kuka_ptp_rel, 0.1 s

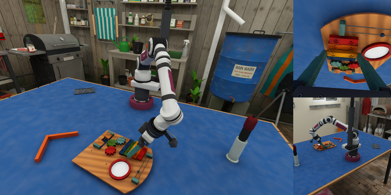R joints -31 59 74 -49 82 118, 414 139 45, -5 -50 -87, 99 -11 0, 76. Camera 786 292 485, -85 -28 -46, -34 94 7

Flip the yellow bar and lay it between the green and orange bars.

PTP_REL {A1 0.00, A2 0.25, A3 -0.02, A4 0.06, A5 -0.26, A6 0.20}
GRIP(63.0)
